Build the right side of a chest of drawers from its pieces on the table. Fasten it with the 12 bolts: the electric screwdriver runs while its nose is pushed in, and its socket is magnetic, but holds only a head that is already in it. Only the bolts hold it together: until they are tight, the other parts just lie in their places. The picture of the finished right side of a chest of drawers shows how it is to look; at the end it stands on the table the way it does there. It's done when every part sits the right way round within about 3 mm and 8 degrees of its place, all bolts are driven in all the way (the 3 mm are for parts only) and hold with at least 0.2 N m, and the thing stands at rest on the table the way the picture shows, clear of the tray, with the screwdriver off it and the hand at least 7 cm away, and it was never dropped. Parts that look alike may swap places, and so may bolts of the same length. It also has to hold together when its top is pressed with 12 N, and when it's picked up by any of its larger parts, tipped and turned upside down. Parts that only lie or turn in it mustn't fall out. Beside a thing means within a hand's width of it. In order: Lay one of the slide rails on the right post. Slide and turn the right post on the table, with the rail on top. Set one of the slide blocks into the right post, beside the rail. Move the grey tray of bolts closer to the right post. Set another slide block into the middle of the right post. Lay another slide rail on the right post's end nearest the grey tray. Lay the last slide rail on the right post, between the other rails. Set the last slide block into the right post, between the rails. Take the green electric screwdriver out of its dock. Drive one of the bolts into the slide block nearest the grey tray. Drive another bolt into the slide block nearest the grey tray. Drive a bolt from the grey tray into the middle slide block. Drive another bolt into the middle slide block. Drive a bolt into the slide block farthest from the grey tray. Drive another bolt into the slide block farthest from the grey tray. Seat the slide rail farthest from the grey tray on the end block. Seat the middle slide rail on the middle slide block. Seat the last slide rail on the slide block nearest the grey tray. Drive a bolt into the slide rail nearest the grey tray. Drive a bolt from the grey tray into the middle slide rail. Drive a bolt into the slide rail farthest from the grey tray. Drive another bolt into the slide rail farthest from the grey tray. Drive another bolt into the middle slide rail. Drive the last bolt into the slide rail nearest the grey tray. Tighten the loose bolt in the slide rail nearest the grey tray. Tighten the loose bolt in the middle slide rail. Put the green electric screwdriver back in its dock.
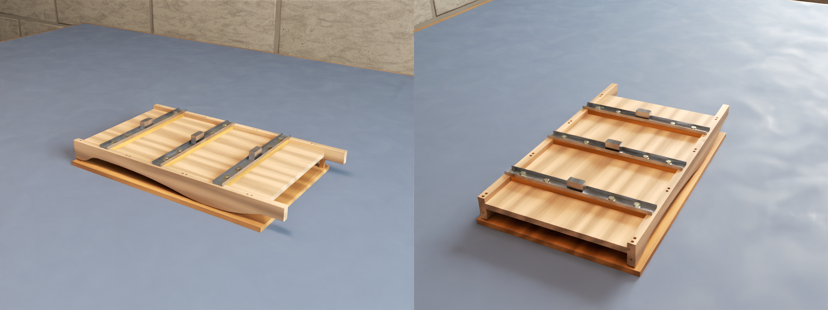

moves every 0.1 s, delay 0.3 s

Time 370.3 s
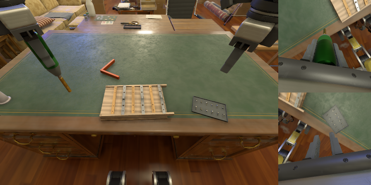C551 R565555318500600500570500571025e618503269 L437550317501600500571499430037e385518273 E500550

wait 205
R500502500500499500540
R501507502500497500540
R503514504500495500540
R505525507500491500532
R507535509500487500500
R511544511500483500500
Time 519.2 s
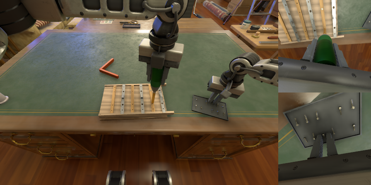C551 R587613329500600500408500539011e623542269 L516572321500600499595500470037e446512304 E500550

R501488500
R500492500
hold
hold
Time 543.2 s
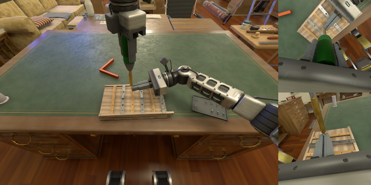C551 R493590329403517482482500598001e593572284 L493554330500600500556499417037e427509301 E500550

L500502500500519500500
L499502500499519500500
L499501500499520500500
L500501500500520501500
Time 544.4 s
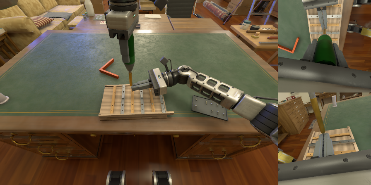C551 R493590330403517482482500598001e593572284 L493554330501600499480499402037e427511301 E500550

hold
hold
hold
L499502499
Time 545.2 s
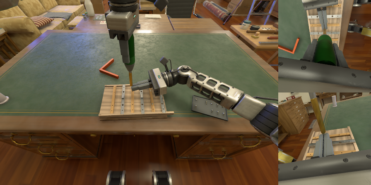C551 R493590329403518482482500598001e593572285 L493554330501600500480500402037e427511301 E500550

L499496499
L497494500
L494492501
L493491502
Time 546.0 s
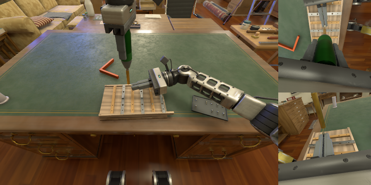C551 R493589330403517482482500598001e593572285 L490551330500600499480499402037e426510301 E500550

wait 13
L500499500
L501500500
L503502499
L506503499
L507502499
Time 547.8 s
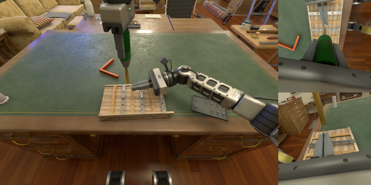C551 R493590329403517482482500598001e593572284 L490551331500600499480499402037e426510301 E500550

L506502499
L504502499
R500499500 L503502500
L501502500500498499500
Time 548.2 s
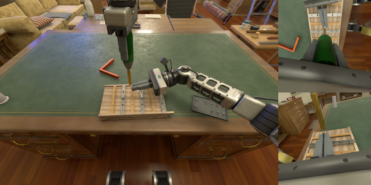C551 R493590329403517482482500598001e592572284 L492553330500600499480499402037e427510301 E500550

L500502500500491500500
L499501500500484500500
L499501499500481500500
L499501498500481500500
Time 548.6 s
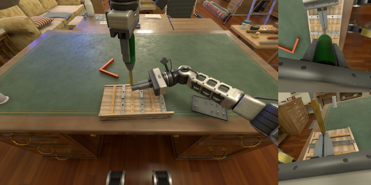C551 R493590329403517482482500598001e593572284 L493554330500600499483499401037e428511301 E500550

L500501498500481500500
L501501498500481501500
R500498500500500501500 L501501499500481500500
L500501500500481500500e500495499
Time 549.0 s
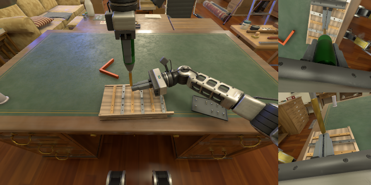C551 R493590329403517482482501598001e593572284 L493554330501600499511499401037e427511301 E500550

L499500500500481500500
L499500500500481500500
R500498500 L500501499500481500500
L501501499500481500500
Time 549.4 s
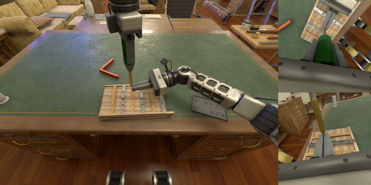C551 R493590329403517482482500598001e593573284 L493555330500600499539499408037e427509301 E500550

L501500500500481500500
L501501501500481500500
L500501501500480501500
L500501500501481501500
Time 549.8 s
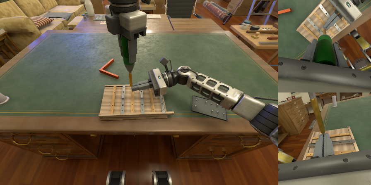C551 R493590329403517482481500598001e592573284 L493555329500600499564499423037e427508300 E500550

L500501499501481500500
L500500499501481500500
L500501500500481500500
L501501500500483501500
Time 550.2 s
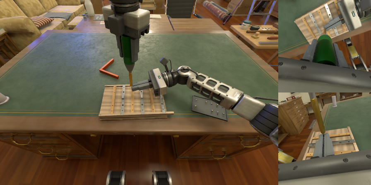C551 R493590330403517482482500598001e592572284 L493555330500600500584500445037e428507300 E500550

L501502500500490501500
L500503500
hold
L499502500500500500500
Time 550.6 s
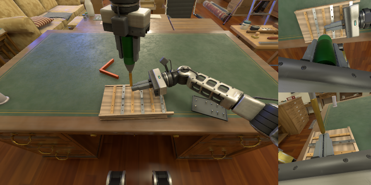C551 R493590329403517482481500598001e592572284 L493555329500600500595500469037e428506300 E500550

hold
hold
hold
hold
hold
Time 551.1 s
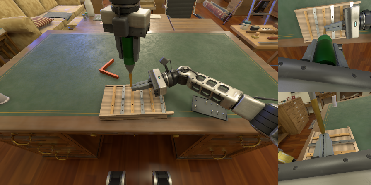C551 R493590330403517482482500598001e592572284 L493555329500600499596500471037e428506300 E500550

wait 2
L500499500
L500496500
L499494498
L498492495
L497492493
L498493493
L499496495
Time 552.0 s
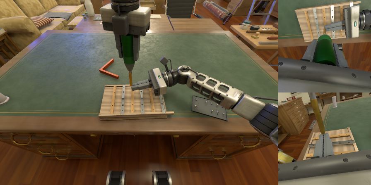C551 R493589330403517482482500598001e592572285 L493554329500600499596500471037e428506300 E500550

R500502500
hold
hold
hold
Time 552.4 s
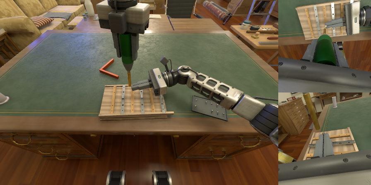C551 R493590330403517482481500598001e592573284 L492552327500600500595500470037e426504299 E500550

hold
hold
hold
hold
hold
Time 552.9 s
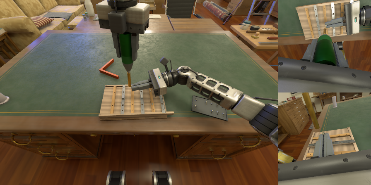C551 R493590330403517482481500598001e592573284 L492552326500600499595500470037e426504299 E500550

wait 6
L500499501
L501500503
L502502505
L502502506
L502502505
L502502504
L502502502
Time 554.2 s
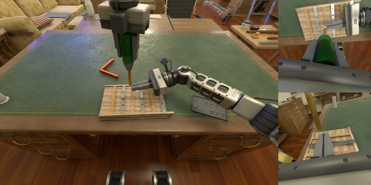C551 R493590330403517482482500598001e592573284 L492553328500600499596500470037e427505299 E500550

R500499499 L501502500501502500500
L500502500501509500500
L499501500500516499500
L499501500499519500500
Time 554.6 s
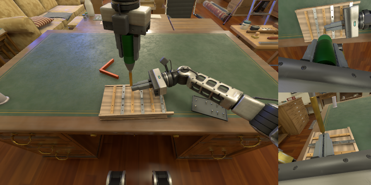C551 R493590330403517482481500598001e592573284 L493554329500600500595500470037e428506300 E500550

R500499500 L499501499500519500500e500500500
L500501499500519500500
L501500499500519500500
L501500500500519500500
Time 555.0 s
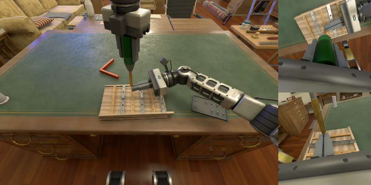C551 R493590329403517482482500598001e593573284 L493555330500600500586500448037e428507300 E500550

L500501501499519500500
L499501501499519500500
L499501500500519500500
L499500499500519500500
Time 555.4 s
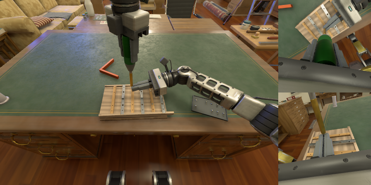C551 R493590329403517482481500598001e592572284 L493554330500600500567500426037e428507300 E500550

L499500499500519500500
L500500500500519500500
L500500501500519500500
L500500501500519500500
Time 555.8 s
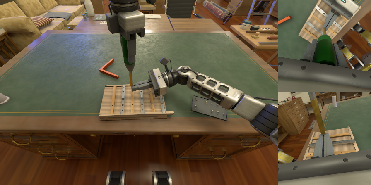C551 R493590329403517482482500598001e592572284 L493554330501600499543499410037e427509301 E500550

L499500501500519500500
L499499501500520500500
L500499500500520500500
L500499500500519500500
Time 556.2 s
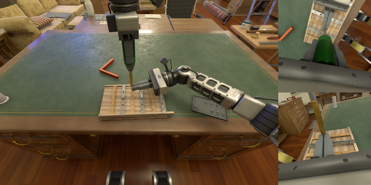C551 R493590329403517482482500598001e592572284 L493555330500600499515499401037e427510301 E500550

L501499500500517500500
L500500500500510500500
L500501500
hold
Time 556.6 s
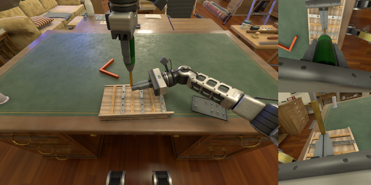C551 R493590329403517482482500598001e592573284 L493555330501600499486499401037e427512301 E500550

R500499500
hold
hold
hold
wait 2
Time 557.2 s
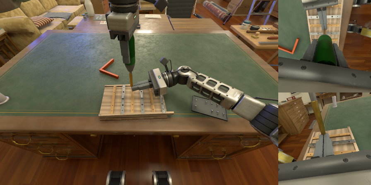C551 R493590329403517482482500598001e593573284 L493555330501600499480499402037e427512302 E500550

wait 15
R500499500500500501515
R500500500500500500500
hold
hold
hold
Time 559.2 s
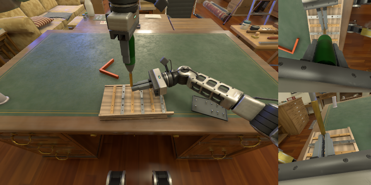C551 R493590330403516482482500598016e592573284 L493555330500600499481499402037e427512302 E500550

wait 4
R502499500
R506499501
R512498502499501500500 L500498500
R517499503498502499503
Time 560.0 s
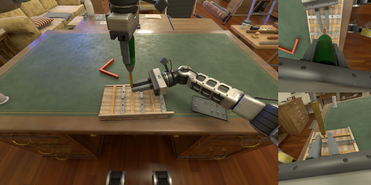C551 R493590330403517482482500598016e592573284 L493555330500600499481499402037e427512302 E500550

R521500502497504497500 L499500501
R524501501495507495496 L499503504
R526502501493510493500e527486487 L499509508
R525503500491512492497 L500516512
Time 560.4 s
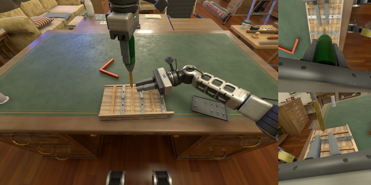C551 R499589331403518484484503599019e595572283 L493555330501600499481499402037e427512302 E500550

R523503500490513492500 L500520515
R522504499490513492500 L500520515
R523504499491513492500 L500517512
R523504499491513492500 L500512508
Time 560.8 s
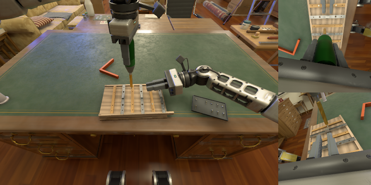C551 R510590331404527496501515599014e606566278 L492560334500600499481499402037e428514302 E500550

R523503499490513492503 L500506504
R524503499490512491500
R525503499490512491500
R524503498490513492495
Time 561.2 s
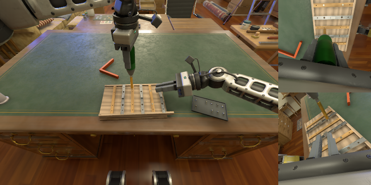C551 R520592331409539511523527594014e616558272 L492567339500600499481499402037e430518304 E500550

R524504498490513492500
R524505499490513491500
R525504500490513491500
R525503498490513491500
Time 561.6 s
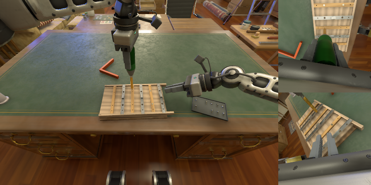C551 R530593330418553521544536582012e622550267 L492568339500600499481499402037e430519304 E500550

R526504497490513491500
R525504497490513492503
R524504497490513492500
R524504497490513491495
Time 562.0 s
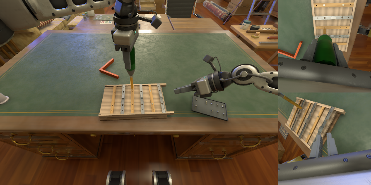C551 R541595330431567527564540566012e626543262 L492568339500600499481499402037e430519304 E500550

R525503497490513491500
R525502496491513491500
R525503496490513491504e502492497
R524503497490513492490
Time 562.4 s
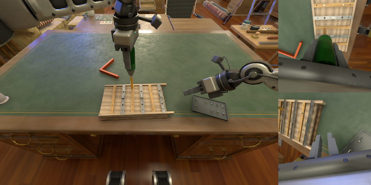C551 R552597329446579529580539546015e627539259 L492568339500600499481499402037e430519304 E500550

R525503497490513492500
R526503497490513491508
R526502497490513491500
R525503496490512491500
